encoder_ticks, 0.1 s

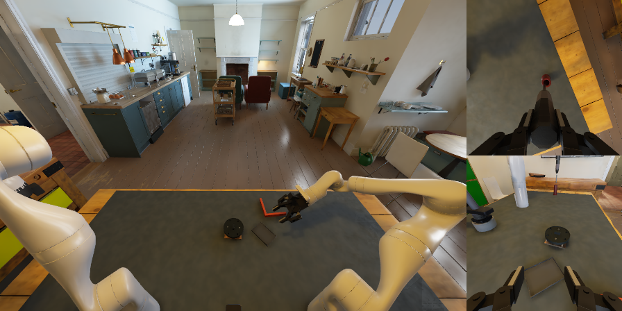R joints -59 68 -68 107 6 56 102, 400 -230 152, -22 82 -53, 96 26 0, 60. L joints -42 20 29 81 -10 82 96, 272 723 325, 0 -1 -100, 41 91 -1, 32. Camera -72 0 843, 82 0 -58, 0 -100 0
1378,2819,1278,3268,2113,2688,3214,60,1569,2277,2382,2966,1934,2983,3137,32

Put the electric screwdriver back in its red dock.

1379,2818,1278,3268,2113,2688,3213,60,1560,2298,2377,3007,1927,2920,3155,22
